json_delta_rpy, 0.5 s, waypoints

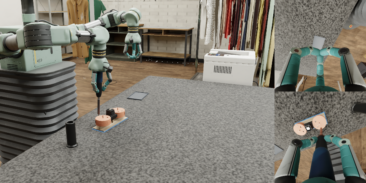R 457 -54 196, -7 5 -100, -85 -53 3, 22, tips 0 -16 146, 19 10 146, -16 10 146. L 451 341 269, -1 0 -100, -67 -74 0, 0, tips 0 7 133, 7 -4 133, -6 -4 133. Base. Camera 1097 -1095 555, -38 88 -30, 92 40 0

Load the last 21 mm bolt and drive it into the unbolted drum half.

{"right": {"position": {"x": -12.6, "y": 6.6, "z": -2.3}, "rotation": {"roll": -2.6, "pitch": -4.7, "yaw": 0.1}, "grip": 0.05, "thumb": {"thumb_x": 0.0, "thumb_y": 23.9, "thumb_z": -14.0}, "index": {"index_x": -33.0, "index_y": -16.9, "index_z": -23.9}, "middle": {"middle_x": 29.9, "middle_y": -16.9, "middle_z": -22.9}}, "left": {"position": {"x": -0.1, "y": -0.1, "z": 0.1}, "rotation": {"roll": -0.2, "pitch": 0.0, "yaw": -0.6}, "thumb": {"thumb_x": 0.0, "thumb_y": -4.0, "thumb_z": -2.7}, "index": {"index_x": -5.1, "index_y": 3.3, "index_z": -4.0}, "middle": {"middle_x": 5.4, "middle_y": 3.0, "middle_z": -3.8}}, "base": {"forward": 0.0, "left": 0.1, "turn_left": 0.0}}
